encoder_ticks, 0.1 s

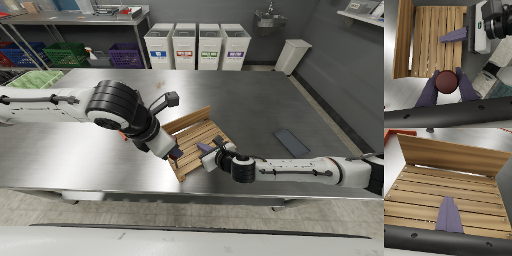R joints 56 40 -98 122 1 -55 75, 456 -24 35, 66 43 -62, 55 -84 0, 0. L joints 85 41 -84 134 74 -81 48, 360 66 165, 24 -25 -94, -72 -69 0, 37. Torso joints 339. Base. Head 2 51. Camera 145 2 543, 63 2 -77, 3 -100 0
2681,2507,934,3431,2057,1419,2896,0,3013,2513,1092,3578,2891,1126,2593,37,339,0,0,2048,2067,2627

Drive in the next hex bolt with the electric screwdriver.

2682,2505,932,3426,2066,1420,2894,0,3004,2514,1083,3576,2878,1132,2591,20,338,0,0,2048,2068,2627
